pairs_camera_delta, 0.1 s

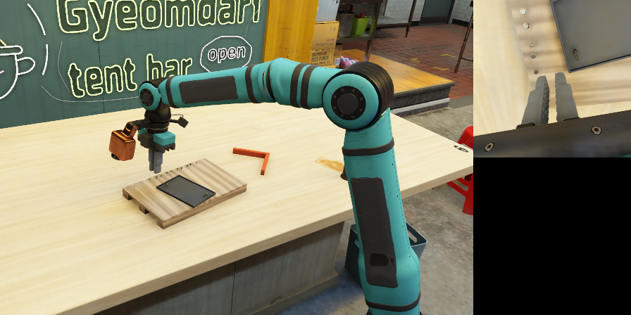R -238 30 1272, -11 90 42, 76 35 -55, 10. Base. Camera 725, 7 -88 -47

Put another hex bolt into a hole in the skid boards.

position x=+16 y=+0 z=-4 rotation rx=-16.1 ry=-10.8 rz=+9.4 grip=+1 | base forward=+0 left=+0 turn_left=+0.0
